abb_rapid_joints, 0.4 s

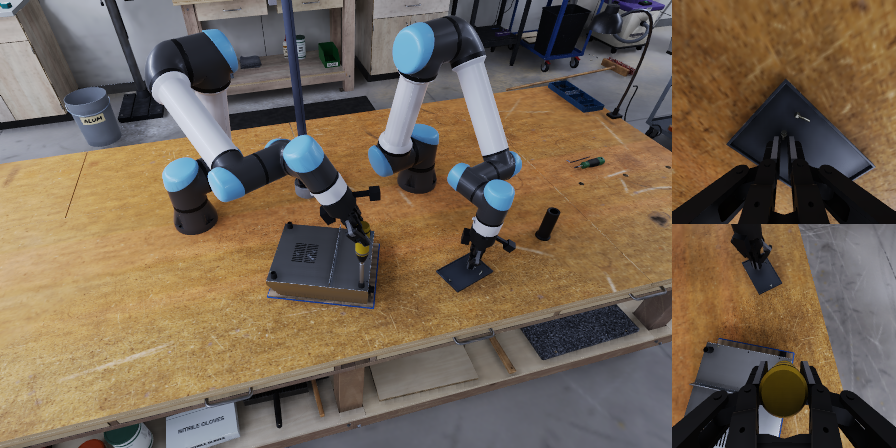R joints 24 13 95 125 67 -51, 542 46 277, 9 47 -88, 98 -20 0, 36. L joints -18 13 128 139 88 -137, 514 414 29, -3 -4 -100, 87 -50 -1, 8. Camera 1235 -184 999, -71 17 -69, 25 97 -2
T_ROB_R: MoveAbsJ [24.1,12.9,94.9,125.4,67.0,-50.9], vmax, fine, tool0;
T_ROB_R: g_MoveTo 35.9;
T_ROB_L: MoveAbsJ [-17.6,13.2,128.0,139.1,88.0,-137.3], vmax, fine, tool0;
T_ROB_L: g_MoveTo 8.0;

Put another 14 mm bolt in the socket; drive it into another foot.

T_ROB_R: MoveAbsJ [24.0,12.8,95.1,125.2,66.8,-51.1], vmax, fine, tool0;
T_ROB_R: g_MoveTo 26.2;
T_ROB_L: MoveAbsJ [-17.6,13.3,128.0,139.2,88.0,-137.3], vmax, fine, tool0;
T_ROB_L: g_MoveTo 9.0;
